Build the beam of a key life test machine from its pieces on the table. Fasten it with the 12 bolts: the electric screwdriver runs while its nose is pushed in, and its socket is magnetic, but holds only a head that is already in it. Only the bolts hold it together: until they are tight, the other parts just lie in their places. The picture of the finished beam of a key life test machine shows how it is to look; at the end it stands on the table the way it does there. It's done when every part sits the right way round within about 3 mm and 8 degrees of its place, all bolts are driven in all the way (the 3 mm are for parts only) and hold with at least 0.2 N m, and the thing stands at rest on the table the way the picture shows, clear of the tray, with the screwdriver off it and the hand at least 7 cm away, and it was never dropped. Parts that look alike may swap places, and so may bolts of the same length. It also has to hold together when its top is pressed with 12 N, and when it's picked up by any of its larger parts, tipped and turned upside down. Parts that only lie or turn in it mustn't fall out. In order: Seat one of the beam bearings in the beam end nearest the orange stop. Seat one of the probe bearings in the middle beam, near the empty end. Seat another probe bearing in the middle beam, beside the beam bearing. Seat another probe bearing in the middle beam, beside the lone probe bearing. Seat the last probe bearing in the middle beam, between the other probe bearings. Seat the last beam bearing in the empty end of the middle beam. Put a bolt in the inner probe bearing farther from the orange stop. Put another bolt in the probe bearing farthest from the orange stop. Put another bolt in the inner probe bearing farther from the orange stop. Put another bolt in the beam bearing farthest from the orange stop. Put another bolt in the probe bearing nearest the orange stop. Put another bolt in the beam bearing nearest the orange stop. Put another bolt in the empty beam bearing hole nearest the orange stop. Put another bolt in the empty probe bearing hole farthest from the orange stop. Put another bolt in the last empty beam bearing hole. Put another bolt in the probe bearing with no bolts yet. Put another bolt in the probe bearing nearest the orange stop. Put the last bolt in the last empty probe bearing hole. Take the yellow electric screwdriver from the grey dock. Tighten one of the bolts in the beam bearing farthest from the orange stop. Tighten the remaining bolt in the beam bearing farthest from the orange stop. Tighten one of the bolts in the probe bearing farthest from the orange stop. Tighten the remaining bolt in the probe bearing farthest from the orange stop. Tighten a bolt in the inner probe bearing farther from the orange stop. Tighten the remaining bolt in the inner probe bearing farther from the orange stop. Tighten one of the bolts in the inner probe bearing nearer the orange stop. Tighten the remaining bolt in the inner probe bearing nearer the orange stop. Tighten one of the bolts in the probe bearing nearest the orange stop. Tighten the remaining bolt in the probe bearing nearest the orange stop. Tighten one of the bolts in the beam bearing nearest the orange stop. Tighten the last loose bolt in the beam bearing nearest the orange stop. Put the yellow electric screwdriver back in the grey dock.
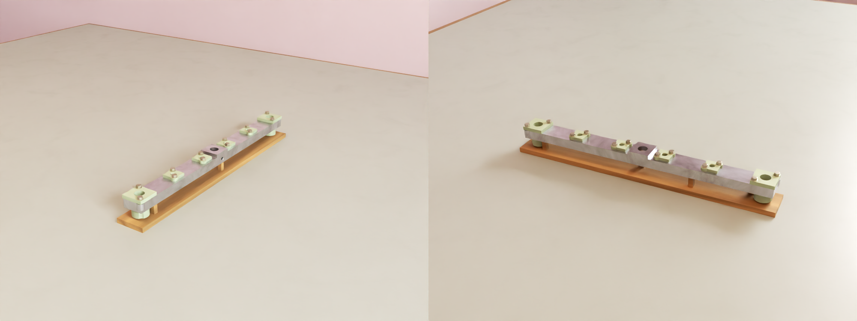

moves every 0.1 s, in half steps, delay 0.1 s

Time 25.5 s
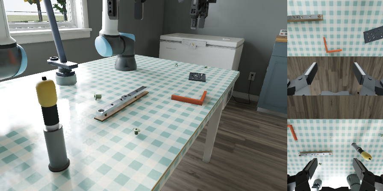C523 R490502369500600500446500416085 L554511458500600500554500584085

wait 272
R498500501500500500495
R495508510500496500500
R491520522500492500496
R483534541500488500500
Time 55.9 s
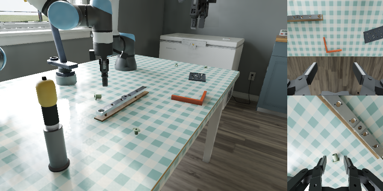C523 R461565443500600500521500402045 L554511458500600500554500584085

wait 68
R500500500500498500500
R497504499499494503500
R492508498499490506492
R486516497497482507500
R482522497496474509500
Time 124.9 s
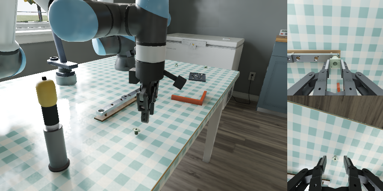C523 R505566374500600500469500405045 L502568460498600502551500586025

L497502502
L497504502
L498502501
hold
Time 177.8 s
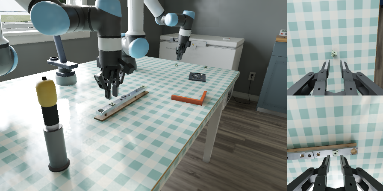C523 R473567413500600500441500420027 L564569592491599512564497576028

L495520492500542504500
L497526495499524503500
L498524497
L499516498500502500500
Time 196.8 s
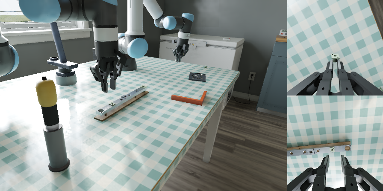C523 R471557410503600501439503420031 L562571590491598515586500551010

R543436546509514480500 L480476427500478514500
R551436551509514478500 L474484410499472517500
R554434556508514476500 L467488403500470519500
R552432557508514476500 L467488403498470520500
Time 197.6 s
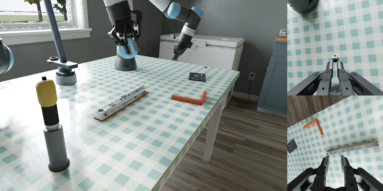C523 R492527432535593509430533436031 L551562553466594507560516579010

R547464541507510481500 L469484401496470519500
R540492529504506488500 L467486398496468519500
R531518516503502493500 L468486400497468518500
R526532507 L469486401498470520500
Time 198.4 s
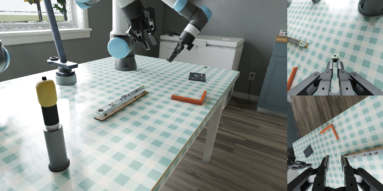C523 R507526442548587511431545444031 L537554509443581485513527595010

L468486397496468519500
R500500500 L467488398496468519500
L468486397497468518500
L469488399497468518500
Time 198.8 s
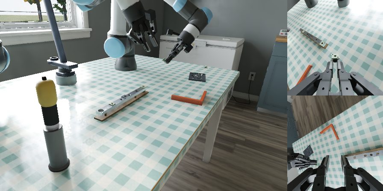C523 R507527442549587511431546444031 L530551487438573471488527595010

L469490399496468519500
L469490399496468519500
L472486402497470518500
L473482415498474515500
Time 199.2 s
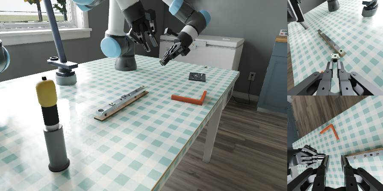C523 R507527442549587511431546444031 L522548462437563455460524589010

L474476432497478511500
L475470457497486507500
L478464481
L483466492498496501500
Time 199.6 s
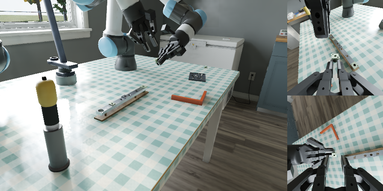C523 R507527442549587511431546444031 L517543450438559447449521583010

L488474496498498501500
L493486497
hold
hold
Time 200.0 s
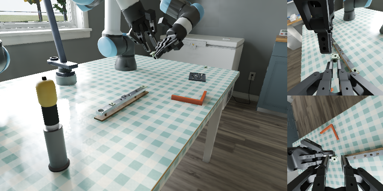C523 R507527442549587511431546444031 L514537449439558446447521582010

L500500500
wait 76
R499502503500502500500
R497504507
R497508514499504503500
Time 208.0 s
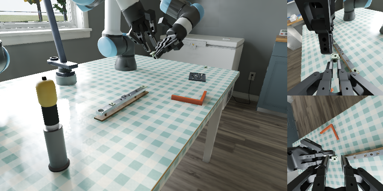C523 R507527443549587511431546444031 L514537449439558446447521582010

R496512519500506504500
R498514515
R504514510
R505510504500502500500
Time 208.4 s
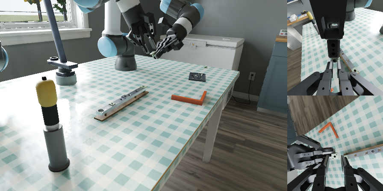C523 R507530446547588509428545446031 L514537449439558446447521582010

hold
R500502500500500500500
hold
hold
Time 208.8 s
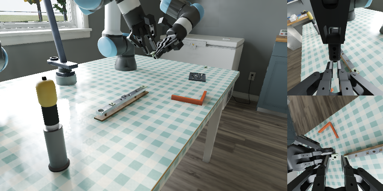C523 R507531446547588509428544447031 L514537449439558446447521582010

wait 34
R502502499
R504506500
R506508501
hold
hold
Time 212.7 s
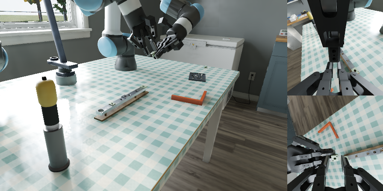C523 R508532446547588509428544447031 L514537449439558446447521582010

R500500500500500500481
hold
hold
hold
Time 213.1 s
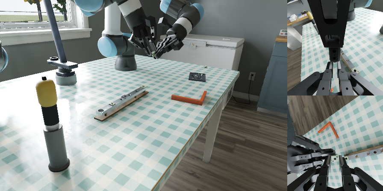C523 R508532446547588509428544447019 L514537449439558446447521582010

hold
hold
R500500500500500500490
hold
hold
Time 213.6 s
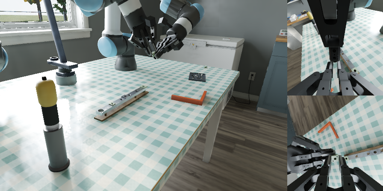C523 R508532446547588509428544447019 L514537449439558446447521582010

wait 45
L500500500500500500515
hold
hold
hold
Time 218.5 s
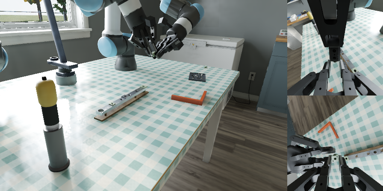C523 R508532446547588509428544447019 L514537449439558446447521582024

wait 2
L501500502
L502498503
L510492508
L522488517
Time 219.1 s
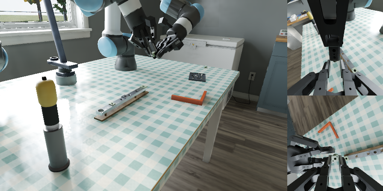C523 R508532446547588509428544447018 L514537449439558446447521582025

L532484525500500500504
R499498498 L538482530
R497494499 L543486539503500498500
R493486500 L549496552506500494500
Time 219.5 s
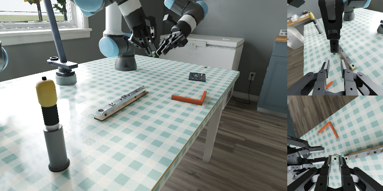C523 R508532446547588509428544447018 L520534454439558445447522582028

R487488501498498504500 L554506563509502492500
R482502502497492511500 L556512574510502489500
R478526502494486520500 L559516583513500487504
R473560503490482530500 L559520586513500487500
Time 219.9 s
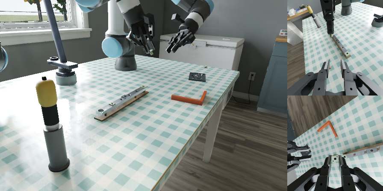C523 R505531446542590510428540443018 L534535470444565449448520583029

R467586504487476536500 L559522586513502487500
R463598505487474539500 L557522583515502486500
R467594504487476536500 L558520581515500486500
R475586502488478534500 L560518585513500487500
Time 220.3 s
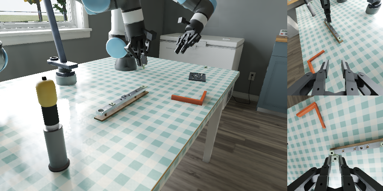C523 R498548447519598507431518429018 L545539487450574455450518585033

R482574502491482527500 L564518587513502487504
R489558502495490515500 L565518584515502486500
R496542500497496507500 L564520583515500486500
R498528501 L563522586512500485500
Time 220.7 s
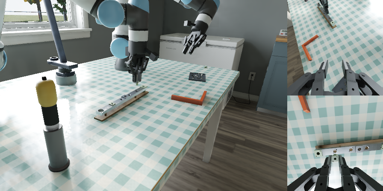C523 R494564448499600501439500420018 L559542506457582462452515586037

R501516502 L560522585512500485500
L559520583515500486500
L558520581515500486505
L559520583515500486500
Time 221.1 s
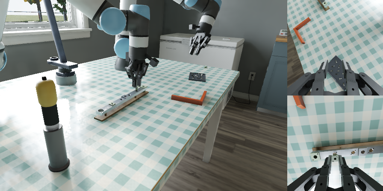C523 R494569448498600500440499420018 L572547524466589469453512587037

L560520585515500486500
L563520586512500485500
L564520587512500485500
L561520587515500486500
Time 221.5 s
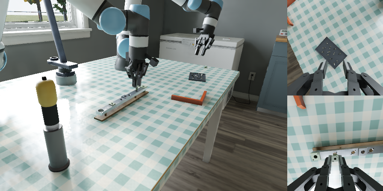C523 R494568448498600500440499420018 L585551543475594477453509588042

L559520586515500486504
L559522583512500485500
L561520582512500485500
L562520584514500484500
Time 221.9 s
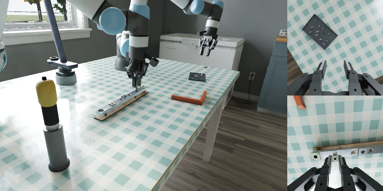C523 R494568448498600500440499420018 L600556564486598487454505589046

L561520582514500484500
L559520583515500486500
L556520574513500487500
L545524557510500489500
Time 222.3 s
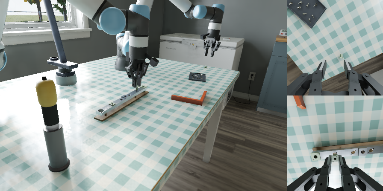C523 R494568448498600500440499420018 L613560583495600496454501589046

L531526535506500491500
L516528518
L507522507
hold
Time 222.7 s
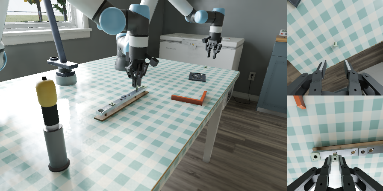C523 R494568448498600500440499420018 L619565589500600500454500589046

hold
hold
hold
L500500500
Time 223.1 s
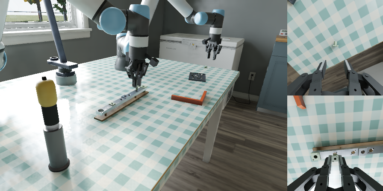C523 R494568448498600500440499420018 L619566590500600500454500589046

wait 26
R500502500
R500504500
R500504500
R501504502
R501504502
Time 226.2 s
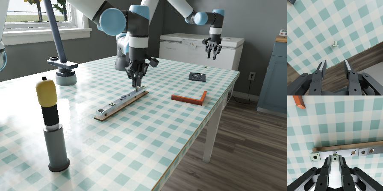C523 R494569448498600500440499420018 L619566590500600500454500589046

R500504500
R501504497
R502506499
R500506500
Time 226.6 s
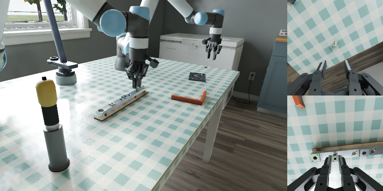C523 R494570448498600500440499420018 L619566590500600500454500589046

R500500500
hold
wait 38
R498500501
hold
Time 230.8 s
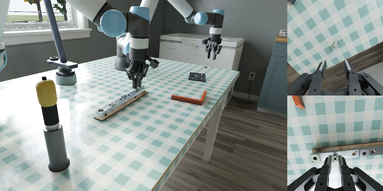C523 R494570448498600500440499420018 L619566590500600500454500589046

R497502502
hold
R497502499
R499502498
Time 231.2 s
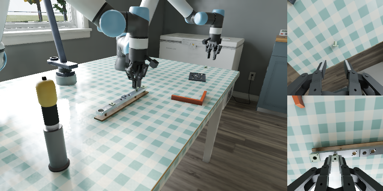C523 R494570448498600500440499420018 L619566590500600500454500589046

hold
R502502499
hold
R498500501
